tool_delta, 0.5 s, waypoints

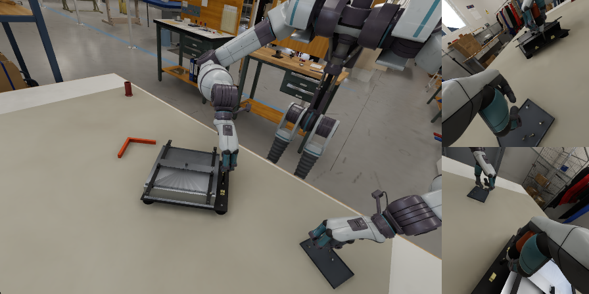R 98 527 588, 2 100 1, 12 1 -99, 21, tips 21 34 153, 34 78 154, 9 72 154. L 413 594 331, -12 99 -1, 99 12 4, 1, tips 24 -42 133, 27 -75 135, 9 -54 92. Base. Camera 652, 9 60 79, 99 -15 0

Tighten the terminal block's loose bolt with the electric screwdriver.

R500501492500500500485t507523493i497483494m500498499 L500500500500500500501t500500500i500500500m500500500 B500500500
